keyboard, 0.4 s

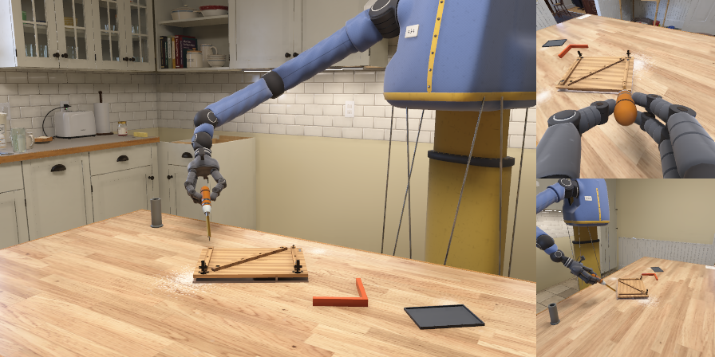R -210 365 1582, 13 61 -78, -99 12 -8, 18, tips 0 -25 175, 15 19 177, -15 13 176. Base. Camera 523, 0 19 98, 100 0 0

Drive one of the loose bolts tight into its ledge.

> d1 r5 s6 i2 q1 j2 x15
